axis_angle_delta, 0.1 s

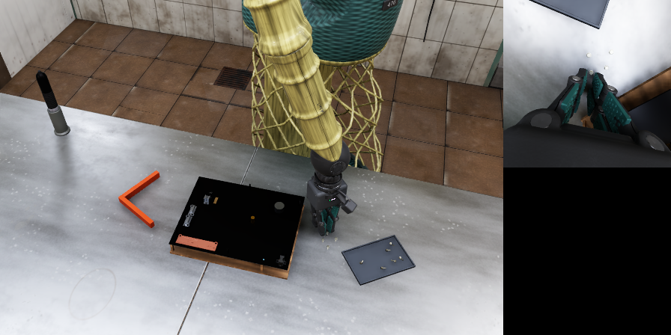R 479 -455 782, 5 1 -100, -25 -97 -2, 13. Base. Camera 959 -1036 1762, -55 41 -73, 60 80 0

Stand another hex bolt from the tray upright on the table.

position: 0.1 0.1 0.5
